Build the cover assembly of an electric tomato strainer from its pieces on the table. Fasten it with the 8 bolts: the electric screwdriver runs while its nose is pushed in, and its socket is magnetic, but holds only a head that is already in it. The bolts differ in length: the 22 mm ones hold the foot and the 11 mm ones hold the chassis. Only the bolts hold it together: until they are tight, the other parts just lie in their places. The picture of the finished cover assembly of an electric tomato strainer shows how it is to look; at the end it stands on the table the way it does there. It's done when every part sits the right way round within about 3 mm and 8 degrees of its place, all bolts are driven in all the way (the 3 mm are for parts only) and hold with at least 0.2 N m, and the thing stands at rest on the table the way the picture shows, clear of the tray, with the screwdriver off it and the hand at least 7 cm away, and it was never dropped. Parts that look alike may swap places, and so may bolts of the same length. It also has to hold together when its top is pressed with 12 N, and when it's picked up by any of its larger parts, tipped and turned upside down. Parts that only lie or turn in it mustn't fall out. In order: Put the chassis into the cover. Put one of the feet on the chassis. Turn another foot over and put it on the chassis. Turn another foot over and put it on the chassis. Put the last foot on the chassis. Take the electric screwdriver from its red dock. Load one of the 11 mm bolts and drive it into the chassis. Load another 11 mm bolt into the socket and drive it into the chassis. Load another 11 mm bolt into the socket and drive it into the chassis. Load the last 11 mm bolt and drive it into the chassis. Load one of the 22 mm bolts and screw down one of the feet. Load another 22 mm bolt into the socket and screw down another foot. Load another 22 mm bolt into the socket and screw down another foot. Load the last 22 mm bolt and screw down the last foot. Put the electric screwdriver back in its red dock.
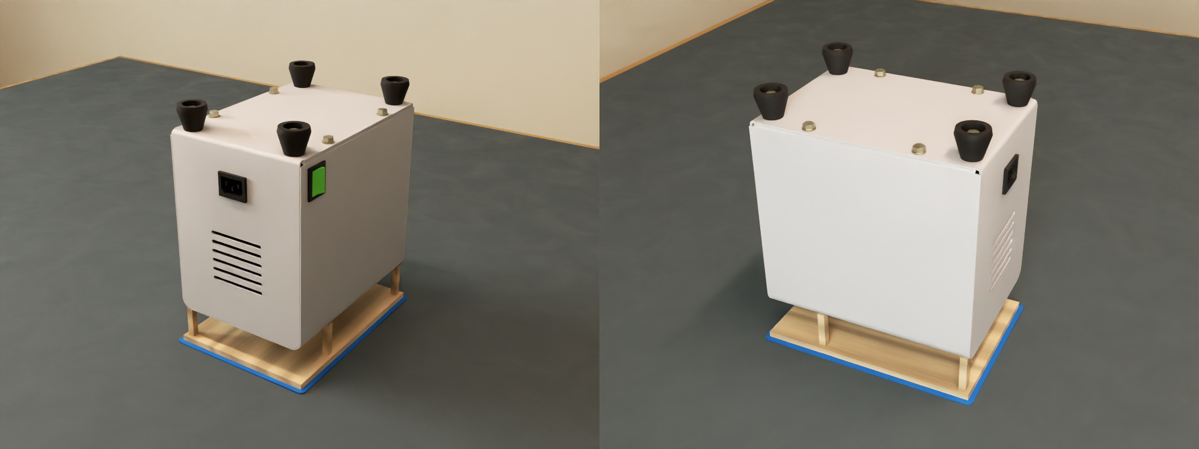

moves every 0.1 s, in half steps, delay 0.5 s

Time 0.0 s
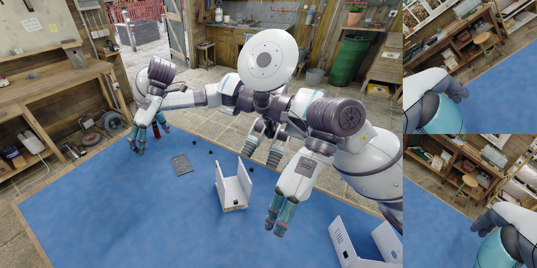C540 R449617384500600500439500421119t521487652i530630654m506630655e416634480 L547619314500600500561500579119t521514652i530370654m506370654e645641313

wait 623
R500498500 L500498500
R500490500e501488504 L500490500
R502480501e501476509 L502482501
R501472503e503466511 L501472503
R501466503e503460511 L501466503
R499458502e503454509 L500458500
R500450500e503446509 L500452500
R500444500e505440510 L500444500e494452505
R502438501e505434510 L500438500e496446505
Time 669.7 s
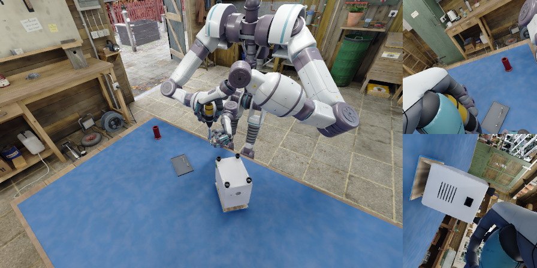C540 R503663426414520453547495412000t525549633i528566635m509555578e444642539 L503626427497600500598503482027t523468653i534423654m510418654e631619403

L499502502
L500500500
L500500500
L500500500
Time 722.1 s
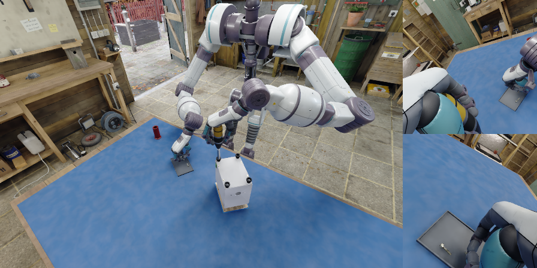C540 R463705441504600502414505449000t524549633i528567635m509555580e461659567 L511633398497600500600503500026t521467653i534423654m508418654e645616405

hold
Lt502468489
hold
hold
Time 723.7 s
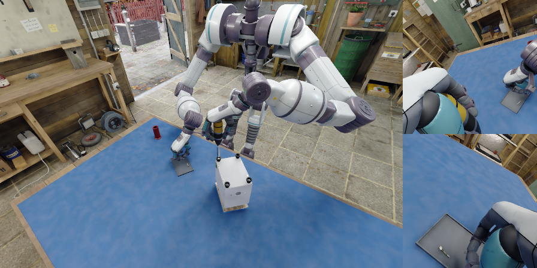C540 R462704441504600502414505449000t524549633i528567635m509556579e461659567 L511625398497600500600503500026t522467653i534423655m508418654e643613403

hold
hold
hold
Lt502470490
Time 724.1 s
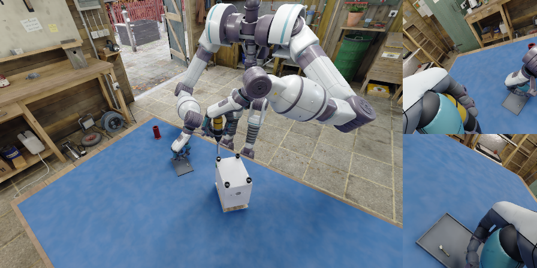C540 R462705441505600502414505449000t525550632i528567635m509556579e461659567 L511623398497600500600503500026t521467653i534423654m509418654e643612402

hold
hold
Lt502469490
Li498512496m499520492
hold
hold
hold
Li498511496m499519492
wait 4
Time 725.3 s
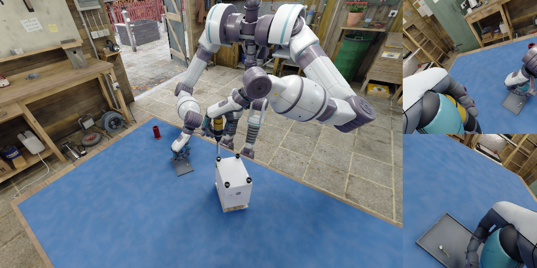C540 R462705441505600502414505449000t525550633i528567635m509556579e461659567 L511623398497600500600503500026t522467653i534423654m509418654e643612403

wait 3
Ri501495497
Lt503469490
hold
Rt500501500i500497498m500499501
Rm500499503 Li497512496
Rm500499504 Lt501468489m499519492
hold
Rm500500502
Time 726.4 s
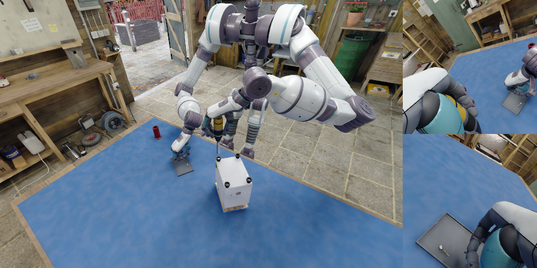C540 R462705441505600502414505449000t525550633i528567635m509556579e461659567 L511623398497600500600503500026t522467653i534423654m509418654e643612403

Rm500500502
hold
hold
hold
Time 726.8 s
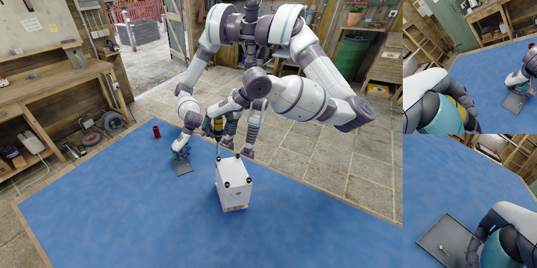C540 R462705441505600502414505449000t525550633i528567635m509555582e461659567 L511623398497600500600503500026t523467653i533423654m508419654e643612403

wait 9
Lt500468489
hold
hold
hold
hold
hold
hold
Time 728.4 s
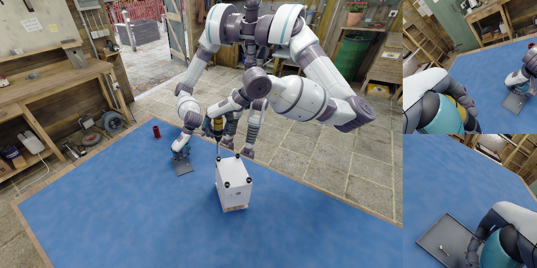C540 R462705441505600502414505449000t525550633i528567635m509555584e461659567 L511623398497600500600503500026t522467653i533423654m508418654e643612403

R502498501
R506484500501496504500
R513468498501490511500
R519462493501484517500
R526468491503478524500
R530476493504476526500
R528476492502474526500
R528476492502474528500e481486488 L500496500
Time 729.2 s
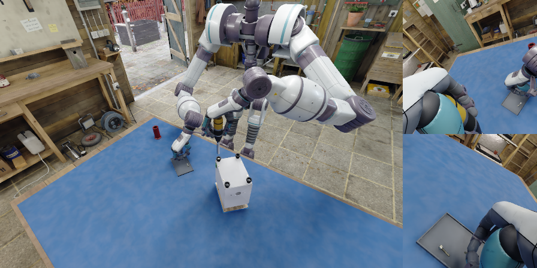C540 R463703441502600503415503447000t525550633i528567635m509555584e460659566 L511623398497600500600503500026t522467653i533423654m508418654e643612403

R530476493502474528500
R530476491504474528500
R532478491504474526500
R532476491502474526500
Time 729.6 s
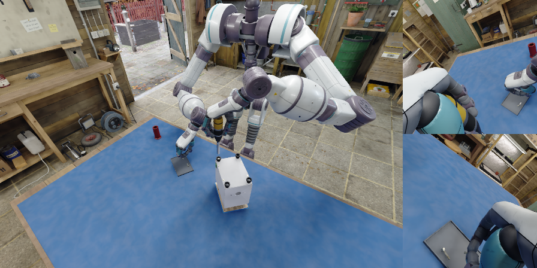C540 R467697439487599503424492436000t525550633i528567635m509555584e458658564 L511623398497600500600503500026t522467653i533423654m508418654e643612403

R530478491502474526500
R528480490502474528500
R530480491502474528500
R530482493502474526500e482484484
